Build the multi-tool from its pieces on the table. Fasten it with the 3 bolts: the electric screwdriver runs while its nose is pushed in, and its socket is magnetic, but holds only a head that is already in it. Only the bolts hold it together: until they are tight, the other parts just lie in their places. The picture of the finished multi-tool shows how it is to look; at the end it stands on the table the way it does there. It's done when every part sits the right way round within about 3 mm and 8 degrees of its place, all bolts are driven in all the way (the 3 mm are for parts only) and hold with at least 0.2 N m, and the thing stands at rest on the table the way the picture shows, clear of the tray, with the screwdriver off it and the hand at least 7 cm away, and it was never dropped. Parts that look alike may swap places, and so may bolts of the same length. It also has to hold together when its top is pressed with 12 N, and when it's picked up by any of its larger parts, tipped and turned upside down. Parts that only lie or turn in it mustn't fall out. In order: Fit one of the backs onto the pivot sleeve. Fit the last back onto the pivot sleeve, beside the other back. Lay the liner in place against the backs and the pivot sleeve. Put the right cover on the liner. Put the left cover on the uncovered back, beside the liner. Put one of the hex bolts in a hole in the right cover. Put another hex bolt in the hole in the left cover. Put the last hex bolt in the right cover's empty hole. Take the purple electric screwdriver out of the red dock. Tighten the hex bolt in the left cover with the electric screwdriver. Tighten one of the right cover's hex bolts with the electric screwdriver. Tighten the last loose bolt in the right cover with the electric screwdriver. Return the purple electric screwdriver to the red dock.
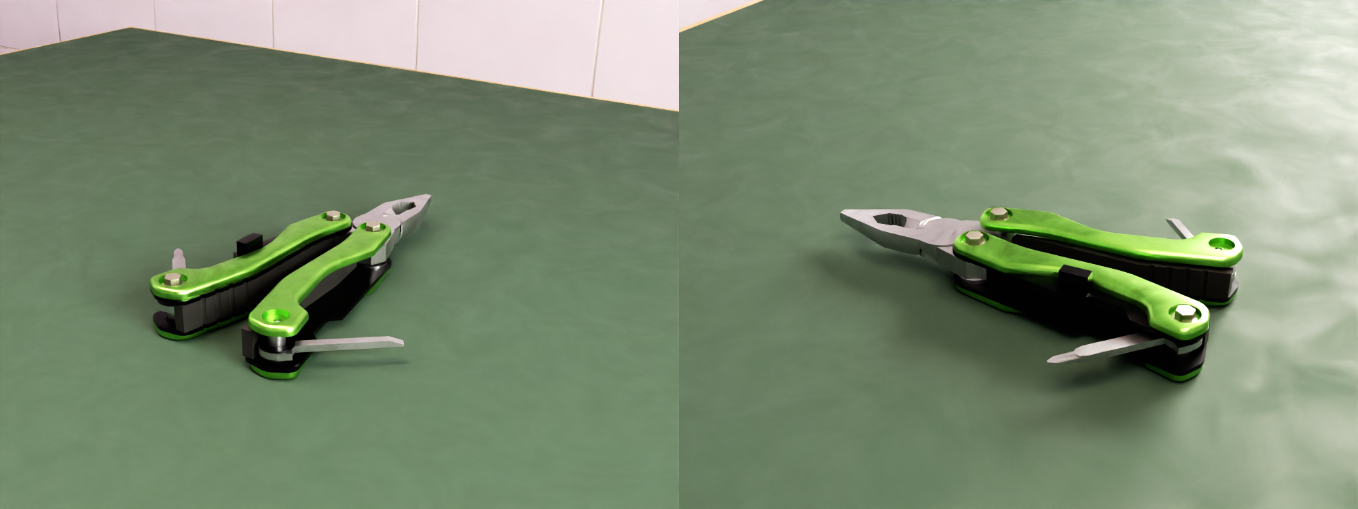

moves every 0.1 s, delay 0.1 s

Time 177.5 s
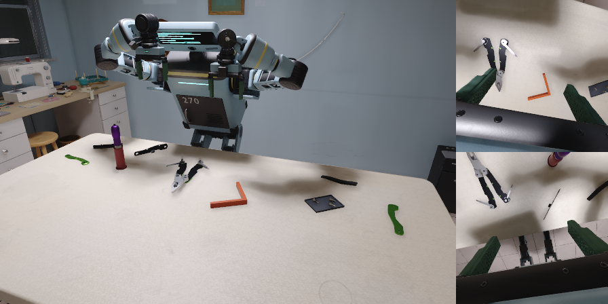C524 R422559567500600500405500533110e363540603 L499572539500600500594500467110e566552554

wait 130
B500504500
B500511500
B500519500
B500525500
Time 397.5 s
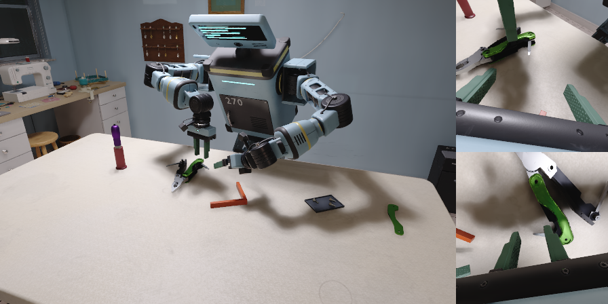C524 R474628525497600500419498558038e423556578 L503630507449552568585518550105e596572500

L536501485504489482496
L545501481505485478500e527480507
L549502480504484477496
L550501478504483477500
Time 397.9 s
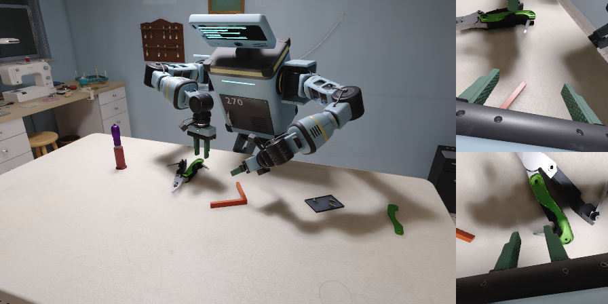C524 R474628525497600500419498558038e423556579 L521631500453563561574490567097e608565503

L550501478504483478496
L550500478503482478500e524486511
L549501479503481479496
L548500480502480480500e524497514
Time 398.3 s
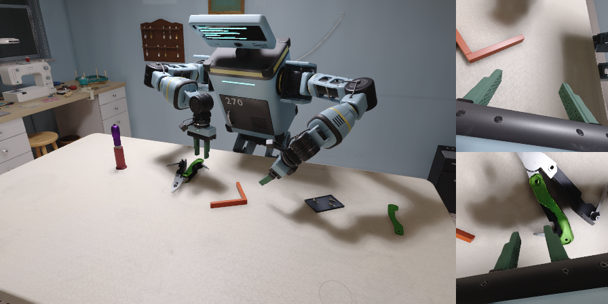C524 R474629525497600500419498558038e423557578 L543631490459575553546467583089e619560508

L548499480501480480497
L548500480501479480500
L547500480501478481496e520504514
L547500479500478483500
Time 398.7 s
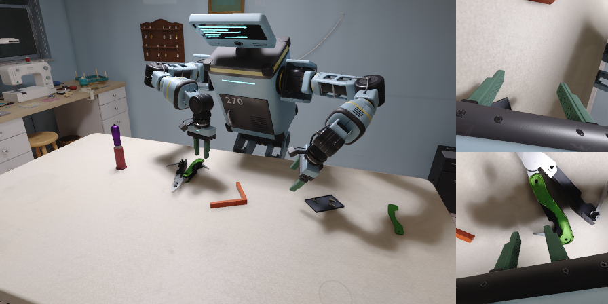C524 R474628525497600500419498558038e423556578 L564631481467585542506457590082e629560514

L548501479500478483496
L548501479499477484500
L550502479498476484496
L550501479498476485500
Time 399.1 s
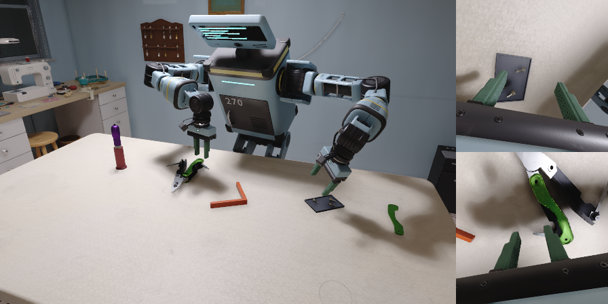C524 R474628525497600500419498558038e423557579 L585631472476592531464462585074e636561520

L548499478497475486496
L548499478496475487500
L549500478495475488496
L548500479495475489500
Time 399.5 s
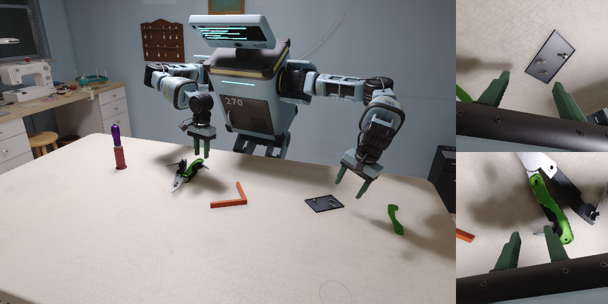C524 R474628525497600500419498558038e423557579 L606631463485597518429477566066e640563524

L548500479495474489496
L547500479494474490500
L546501479493474491500
L541505481493477492500
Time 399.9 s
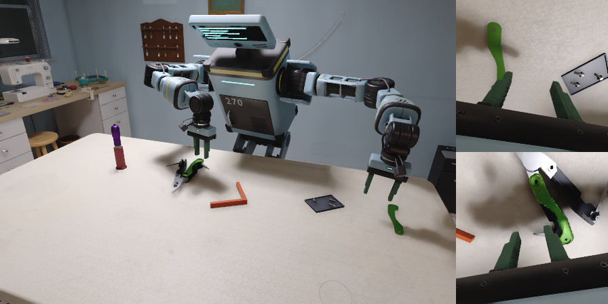C524 R474628525497600500419498558038e423557579 L627631453494600506406493534062e641564526

L531512485495483494500
L519517490497490497500
L509518495498496499503
L503513498499500499500
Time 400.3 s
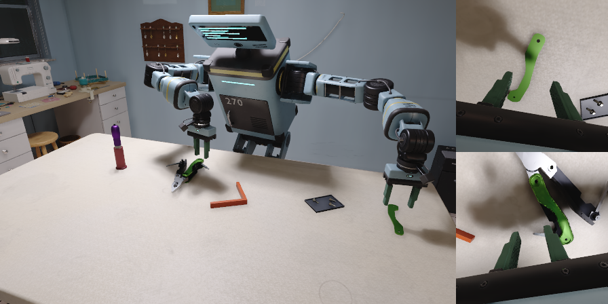C524 R474628525497600500419498558038e423557579 L636637449499600500402499518065e640565524

L501506500500501499495
L499501500
hold
hold
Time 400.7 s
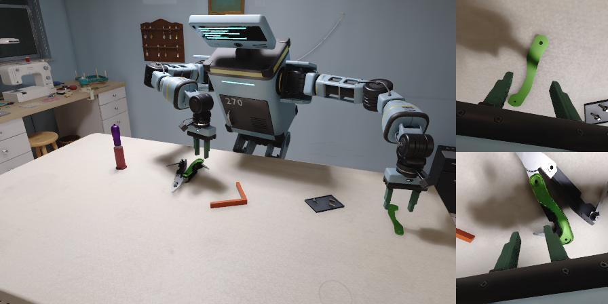C524 R474628525497600500419498558038e423557578 L636639449500600500402500519060e639565523

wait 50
L500500500500500500492
L501503501
L501508503500500501480
L501514505
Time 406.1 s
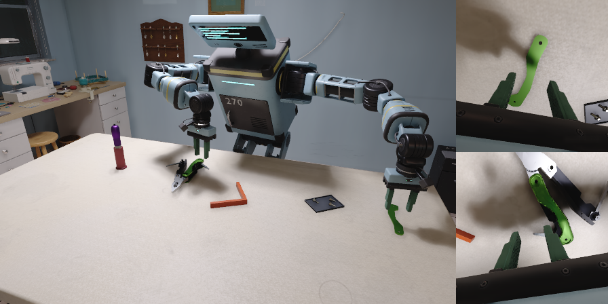C524 R474628525497600500419498558038e423557578 L637640449500600500402500519045e639565524

L502519506500500500495
L502519505
L501516504500500500497
L500513502
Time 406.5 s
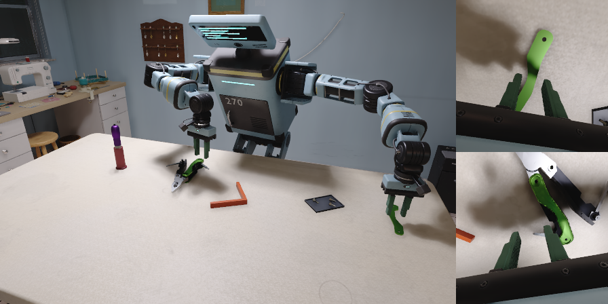C524 R474628525497600500419498558038e423557578 L637647451499600500402499519030e639567524

L501511501
L501507501
L500503500
hold
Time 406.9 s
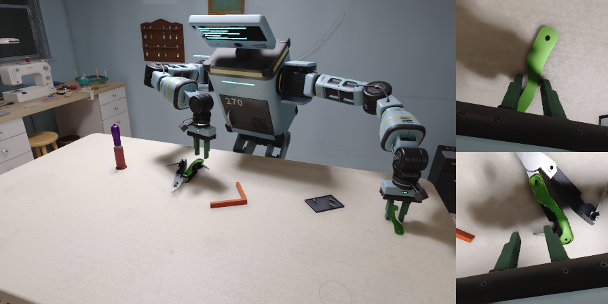C524 R474628525497600500419498558038e423557578 L637651452499600500402499519030e639567523

L500500500500500500470
hold
hold
hold
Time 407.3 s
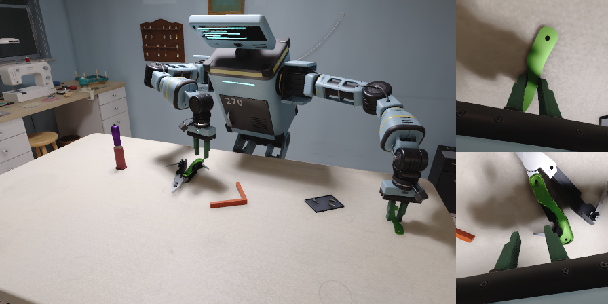C524 R474628525497600500419498558038e423557578 L637651452499600500402499519018e639567523

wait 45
L500497500
L500489500
L498479500
L495466503
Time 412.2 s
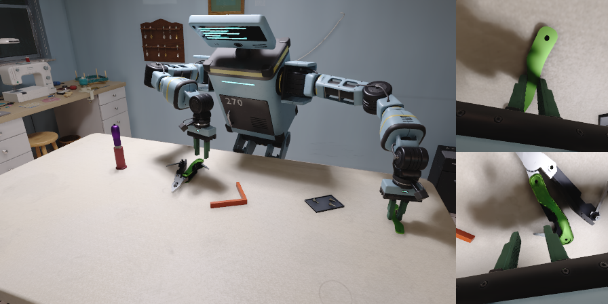C524 R474628525497600500419498558038e423557578 L637648452499600500402499519018e640567525

L486460507501500502500
L471465512504499507500
L458476517507499512500
L451486520509499514500
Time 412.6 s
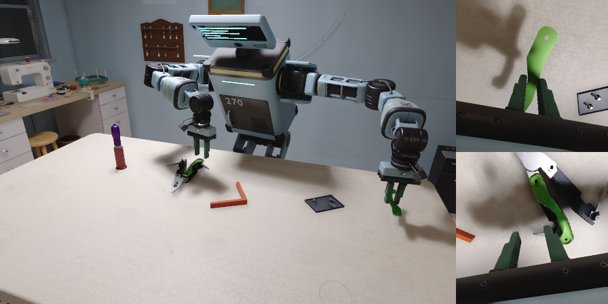C524 R474628525497600500419498558038e423557579 L628633456493600503402492518018e644565529

L448492521509499514500
L448493522509499513500
L449492522508499513500
L449492522508498513500
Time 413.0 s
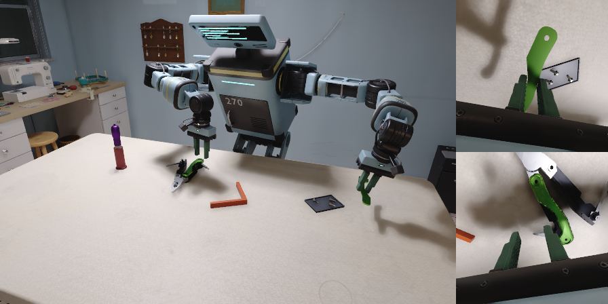C524 R474628525497600500419498558038e423557578 L607629465474595516405472514018e644565529

L450492521509498513500e497496496
L450491521509499513500
L450490519508499513500
L449491519509499513500
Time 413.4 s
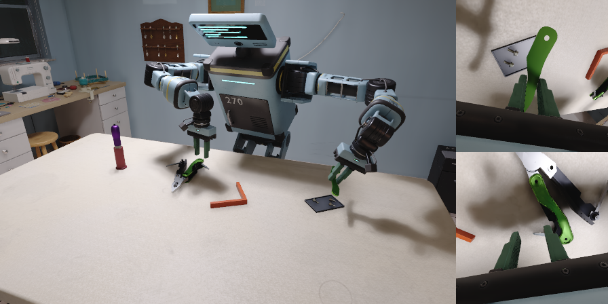C524 R474628525497600500419498558038e423556578 L585625474457586526412453507018e643564527

L448490520509498513500
L449489520508498513500e493498492
L450489520508499513500
L450489521509499513500
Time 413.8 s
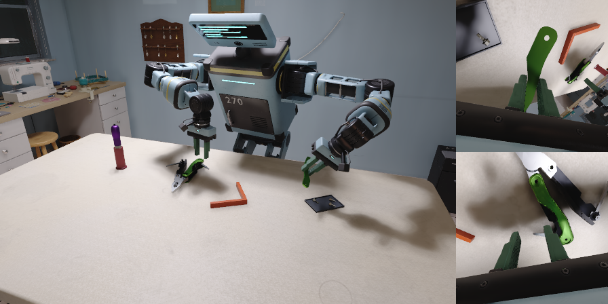C524 R474628525497600500419498558038e423555579 L564620483441573535422437499018e640564524

R499500501499500499500 L450491521509499513500e489500488
R496495503497501496500 L449490521509499513500
R491489506495502490503 L448489521509499513500
R486481508491503484500 L448489520509499513500e483501485
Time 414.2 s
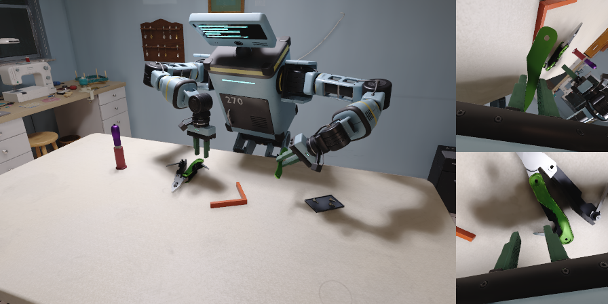C524 R473627526501600497419503559038e418556583 L542616492429556543435425489018e634564519

R482476511488503479503 L449490520509499513500
R480472513487503476500 L451490519508498512500
R479470513488504474503 L453490519508499512500
R480470513488504474500 L454488518509499513500e476509485
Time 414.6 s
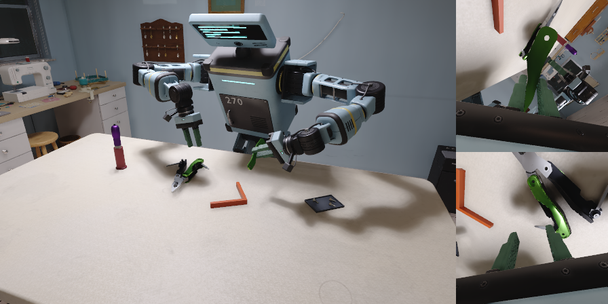C524 R465616531532592479429538559047e398561606 L521612501420536548449417478018e625567512

R480470513488503474500 L452488519509499513500
R479469514488503474500 L451487520509499512500
R479470514488503474505 L451488521509499512500
R479469515489502473500 L452488520509499513500
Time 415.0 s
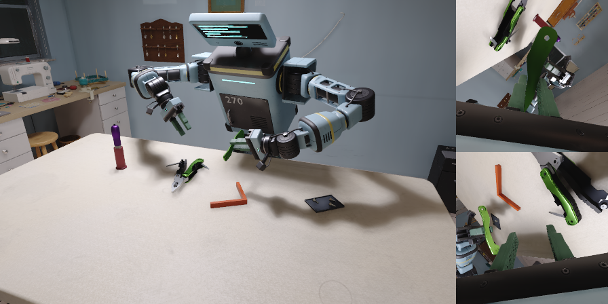C524 R456603537562569462453571552052e389569631 L500606509415514551465413466018e613573506

R482471514489502473503 L452489520509500513500e464525489
R488474509489502473500 L452489519509500512500
R501481502491501477500e502520514 L453490519509499512500
R520493489495500487500 L455489517509499512500
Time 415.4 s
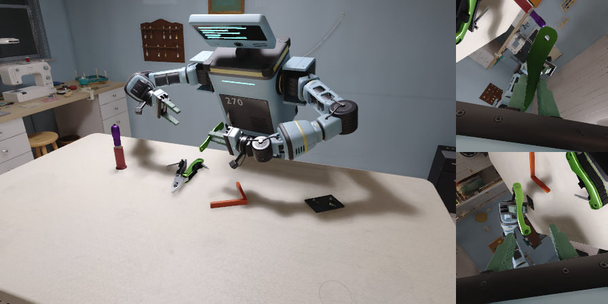C524 R450591542580533450487591539055e389579644 L479601518415492551481413455018e597585502

R531503482 L460490515508500510500
R526505485 L471492510505500508500
R515503491 L483495507503499505500
L493498504
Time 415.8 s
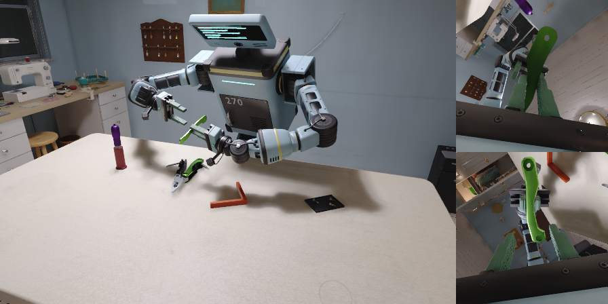C524 R460591536583526450493593537055e390581636 L464597524417475550493416446018e584594504

hold
R500500500
hold
L500500500
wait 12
R502501499500500499494
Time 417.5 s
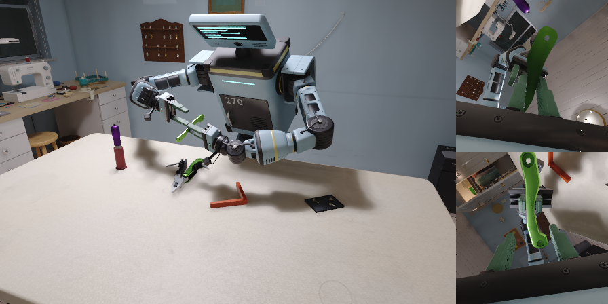C524 R461591535582526450493593537055e390582636 L463597525417474549494416445018e584594504

R506502497e501500495
R510504494500499499489
R514505492
R515506491499499499494
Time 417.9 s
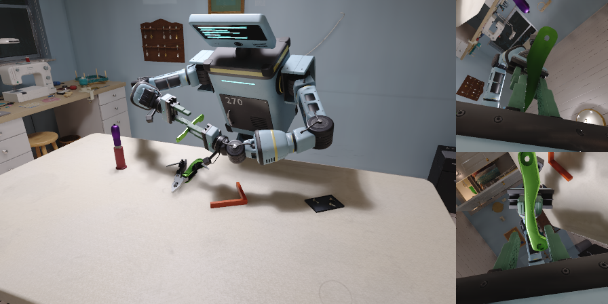C524 R465593533583525451494593537041e391583632 L463597525417474549494416445018e584594504

R513504493
R509503495
R505501497
R502501499
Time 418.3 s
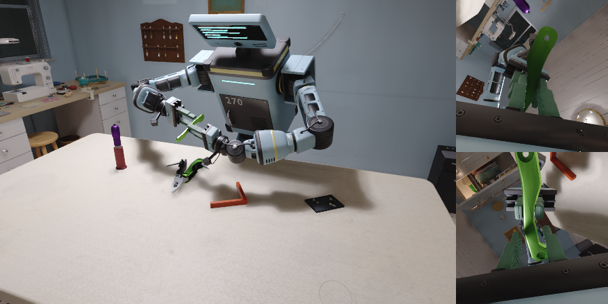C524 R469594530584524451494593536035e392584628 L463597525417474549494416445018e584594504

hold
R500500501500500500465
hold
hold
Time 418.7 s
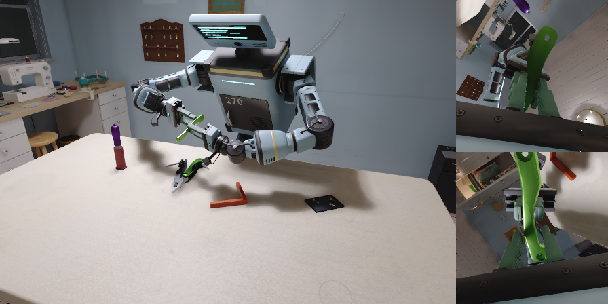C524 R469594531584524451494593536022e392584628 L463597525417474549494416445018e584594504

hold
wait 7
L500500500500500500516
hold
hold
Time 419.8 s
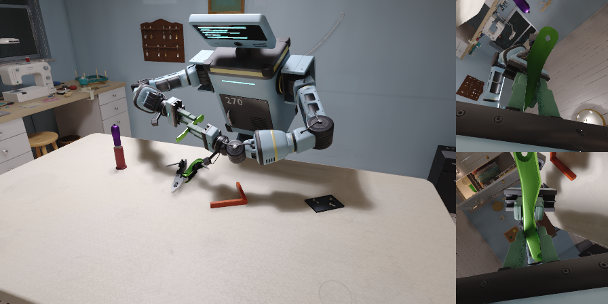C524 R469594531584524451494593536022e392584628 L463597525417474549494417445032e584594504

hold
L500500500500500500508
L503501498
L508502495500500500520
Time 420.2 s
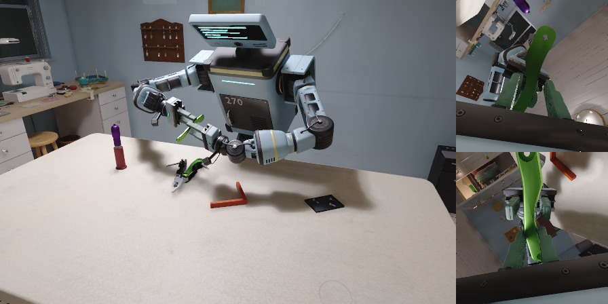C524 R469594531584524451494593536022e392584628 L463597525417474549494417445042e584594504

L516505491
L522508488500500501514
L521508489
L515505492
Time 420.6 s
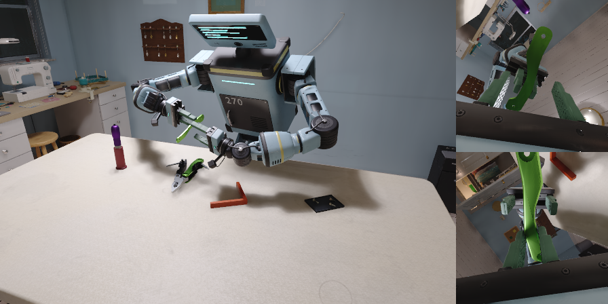C524 R469594531584524451494593536022e392584628 L471599520417473549495416445070e591594505

L509503495
hold
hold
hold
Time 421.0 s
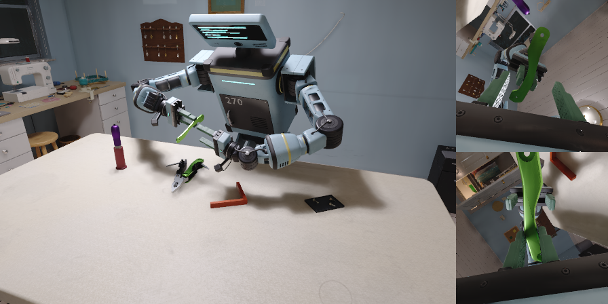C524 R469594531584524451494593536022e392584628 L474600519417473549495416445070e592594505

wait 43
R499502500500500502500 L500501500498500500505
R497504501500499506500 L501502501495499501500
R494509503499498512500 L503505502488497503505e504497499
R491514504499496520500e496476497 L505510504481496504500
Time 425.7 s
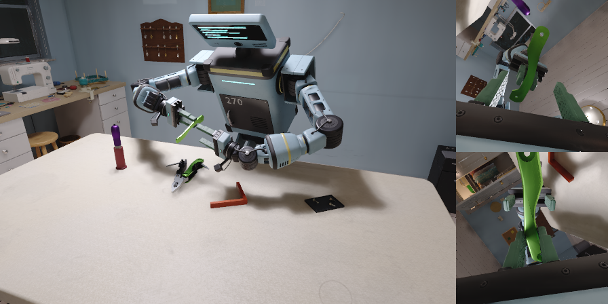C524 R468596531583529452488593536022e391581628 L474601519417475549496414450077e593594505

R487518506500494525500 L507512505476495506505
R485520507500492528500 L508512505474495507500
R485522507500491528500 L508513505473496506506
R484520506501490528500 L507512506473497506500
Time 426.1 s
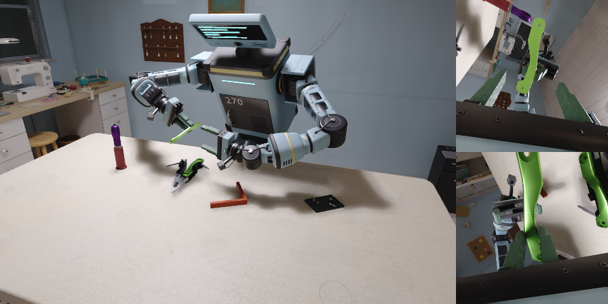C524 R463604534571558459452582532022e391571625 L477606521415485550507402484087e598593506

R483519506502489527500e503478485 L507514506473498507505
R483519507503488526500 L507513505473499507500
R484519508504487526500 L507512505473499507505
R484518508505486526500 L507511505472500507500
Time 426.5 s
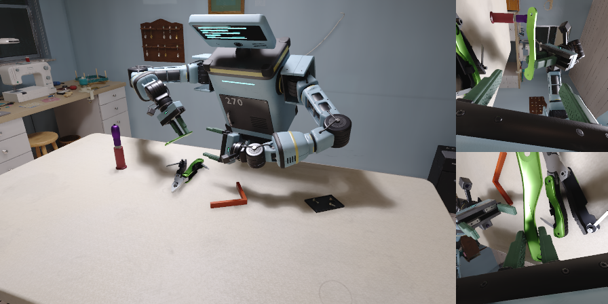C524 R455612536549583472420555523022e392563619 L480612523414497551518405525098e602594507

R485518508506485525500 L508513505473501506506e507494500
R485517508508485523500 L508513505473502506500
R485517507509485523500e513486475 L507512505473503507505
R486515506509485522500 L506512505475503507500
